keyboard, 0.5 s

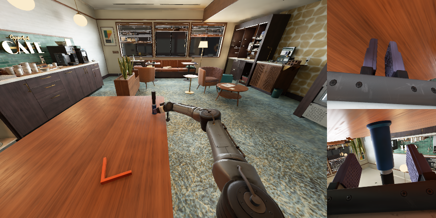R -45 467 846, -64 47 61, -69 0 -72, 76. L -563 391 -244, 0 100 0, 70 0 -71, 17. Base. Head -74 29. Camera 530, 0 48 88, 100 0 0

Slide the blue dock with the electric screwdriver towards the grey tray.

R> a18 f10 w17 i3 j3
